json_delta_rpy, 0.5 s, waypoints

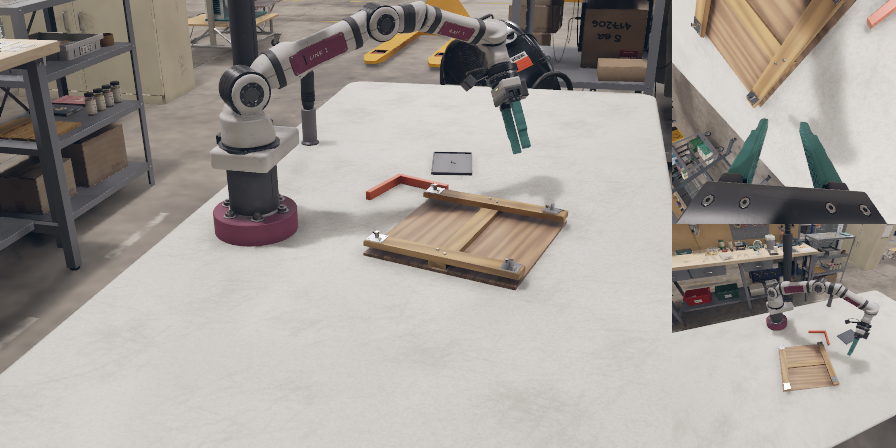R 492 285 879, 34 -40 -85, -38 77 -51, 46. Camera 624 -1317 1419, -30 86 -41, 95 31 -4

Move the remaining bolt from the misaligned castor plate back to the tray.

{"arm": {"position": {"x": 34.1, "y": -48.2, "z": -9.0}, "rotation": {"roll": 14.1, "pitch": -3.4, "yaw": -29.1}}}
